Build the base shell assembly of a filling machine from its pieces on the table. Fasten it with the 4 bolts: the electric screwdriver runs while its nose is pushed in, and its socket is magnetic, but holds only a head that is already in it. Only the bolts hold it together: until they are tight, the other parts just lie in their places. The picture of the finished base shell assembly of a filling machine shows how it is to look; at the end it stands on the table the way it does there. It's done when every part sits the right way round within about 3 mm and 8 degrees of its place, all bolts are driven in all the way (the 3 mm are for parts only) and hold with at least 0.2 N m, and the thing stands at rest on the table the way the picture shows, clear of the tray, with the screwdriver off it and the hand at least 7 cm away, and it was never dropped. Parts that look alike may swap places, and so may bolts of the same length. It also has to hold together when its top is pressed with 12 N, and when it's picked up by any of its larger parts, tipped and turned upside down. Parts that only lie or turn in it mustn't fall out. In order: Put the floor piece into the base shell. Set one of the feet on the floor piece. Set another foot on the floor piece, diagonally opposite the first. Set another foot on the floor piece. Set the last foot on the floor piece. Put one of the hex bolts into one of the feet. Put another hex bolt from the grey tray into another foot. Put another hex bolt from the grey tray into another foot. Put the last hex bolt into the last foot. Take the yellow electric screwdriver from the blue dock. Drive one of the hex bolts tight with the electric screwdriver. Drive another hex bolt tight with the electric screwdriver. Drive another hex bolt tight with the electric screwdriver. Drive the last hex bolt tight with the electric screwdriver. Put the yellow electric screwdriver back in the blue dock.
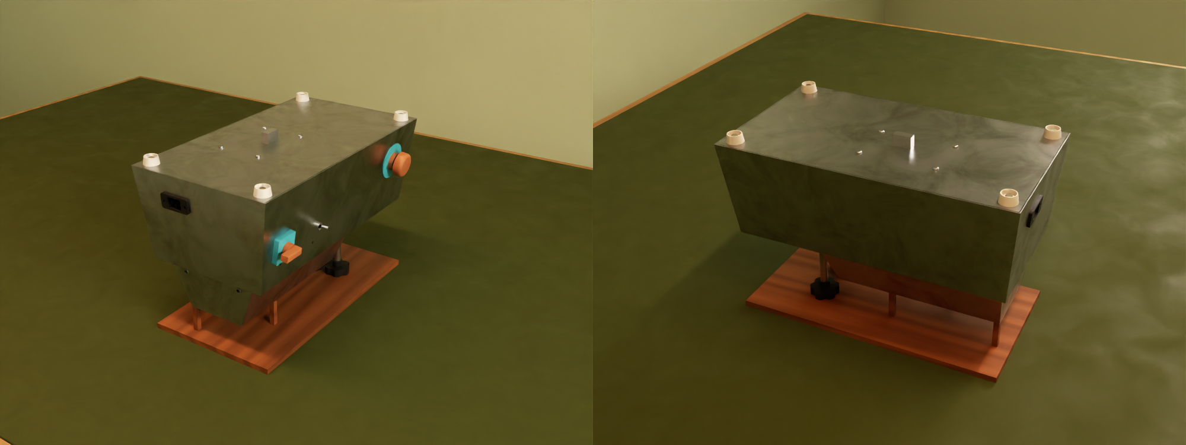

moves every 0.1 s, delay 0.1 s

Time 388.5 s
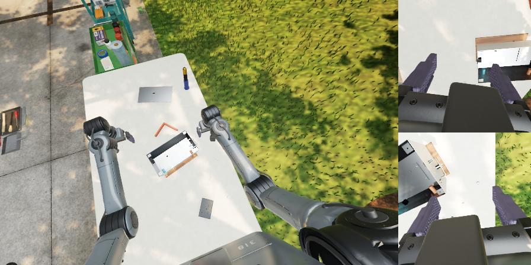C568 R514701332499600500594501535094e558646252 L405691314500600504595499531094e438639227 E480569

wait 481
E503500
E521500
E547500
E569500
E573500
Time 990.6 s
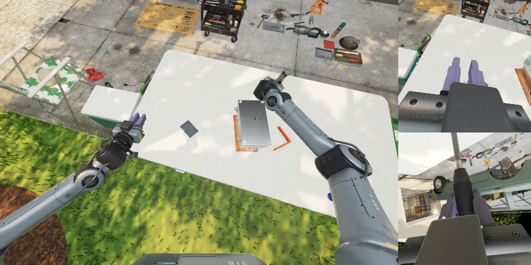C569 R601661377562554557431502573030e600609266 L440644327518539590598501480018e365609212 E500569

hold
hold
hold
hold
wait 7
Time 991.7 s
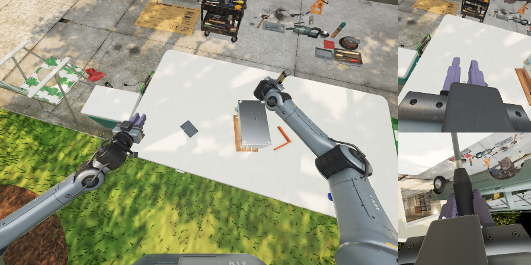C569 R601661377562554557431502573030e601609265 L440644327518539590598501480018e364609212 E500569

hold
hold
hold
hold
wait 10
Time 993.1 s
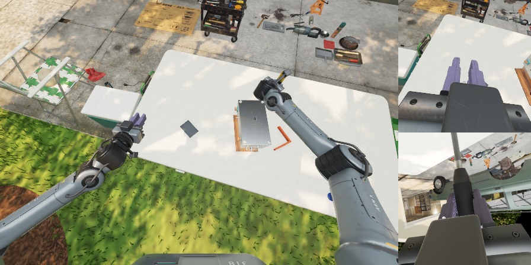C569 R601661377562554557431502573030e601609265 L440644327518539590598501480018e364609212 E500569

hold
hold
hold
hold
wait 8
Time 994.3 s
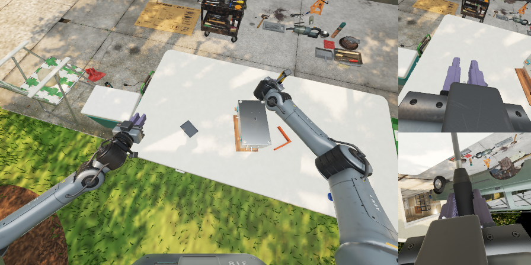C569 R601661377562554557431502573030e601609265 L440644327518539590598501480018e364609212 E500569

hold
hold
hold
hold
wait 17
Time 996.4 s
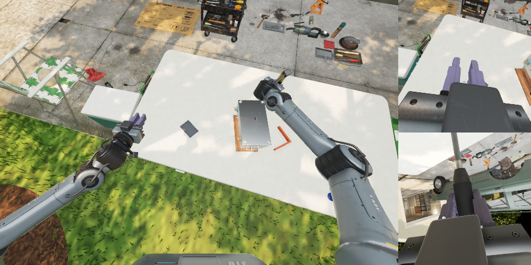C569 R601661377562554557431502573030e601609265 L440644327518539590598501480018e364609212 E500569

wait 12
R497500502498500498500
R492502504496500496500
R489505506496500496500
R490508505496500496500
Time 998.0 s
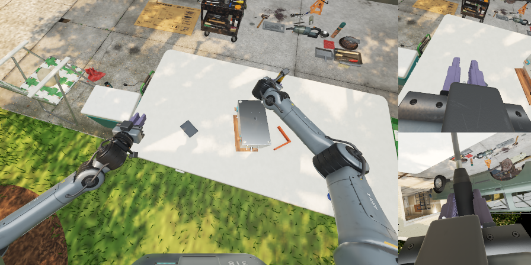C569 R599662378563554556431506572030e598609267 L440644327518539590598501480018e364609212 E500569

R494508502497500497500
R498508501
R501505500
hold
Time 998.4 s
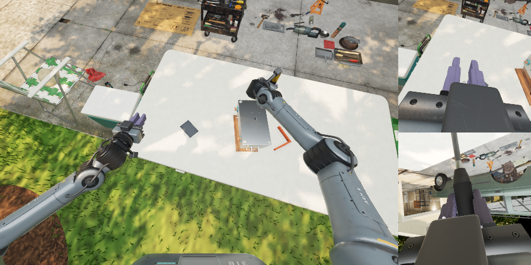C569 R596665379565554553432512572030e592609270 L440644327518539590598501480018e365609212 E500569

hold
hold
R501503499
hold
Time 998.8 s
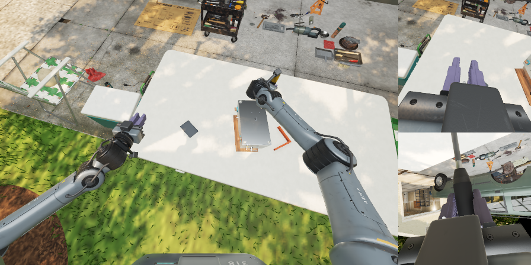C569 R596666379565554553432511572030e592609270 L440644327518539590598501480018e364609212 E500569

hold
hold
hold
hold
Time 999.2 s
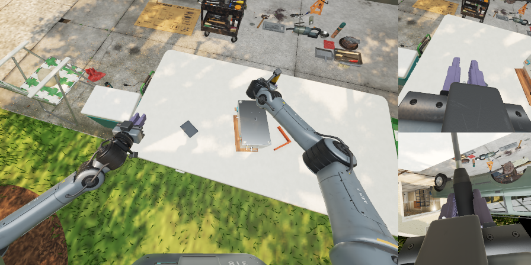C569 R596666379565554553432511572030e592609270 L440644327518539590598501480018e364609212 E500569

hold
R500500499
hold
hold
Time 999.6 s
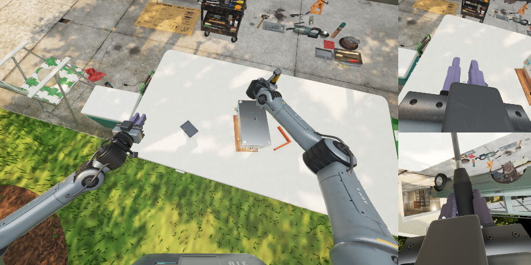C569 R596666379565554553432511572030e592609270 L440644327518539590598501480018e364609212 E500569

hold
hold
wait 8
R499501501
hold
